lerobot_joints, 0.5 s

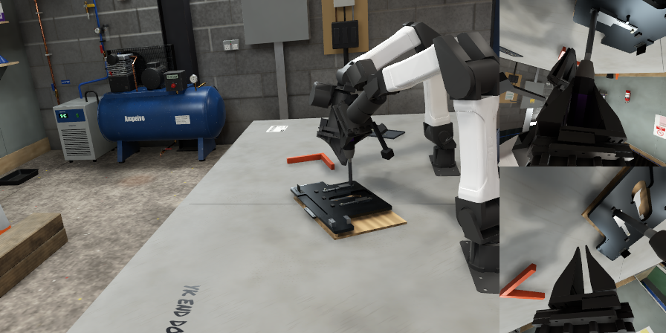R joints 18 6 111 45 79 24, 355 -152 69, 23 27 -94, 4 96 28, 11. L joints 53 7 105 16 90 0, 339 -71 147, 47 -63 -62, 80 60 0, 30. Camera 276 1222 540, 25 -91 -32, -97 -23 -10
{"right_j1.pos": 18.1, "right_j2.pos": 6.0, "right_j3.pos": 111.4, "right_j4.pos": 45.0, "right_j5.pos": 79.4, "right_j6.pos": 23.9, "right_grip.pos": 14, "left_j1.pos": 53.0, "left_j2.pos": 6.5, "left_j3.pos": 105.2, "left_j4.pos": 16.5, "left_j5.pos": 90.0, "left_j6.pos": 0.4, "left_grip.pos": 40}

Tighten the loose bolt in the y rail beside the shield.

{"right_j1.pos": 18.1, "right_j2.pos": 6.0, "right_j3.pos": 111.4, "right_j4.pos": 45.0, "right_j5.pos": 79.4, "right_j6.pos": 23.9, "right_grip.pos": 14, "left_j1.pos": 53.0, "left_j2.pos": 6.3, "left_j3.pos": 105.1, "left_j4.pos": 16.6, "left_j5.pos": 90.0, "left_j6.pos": 0.4, "left_grip.pos": 26}
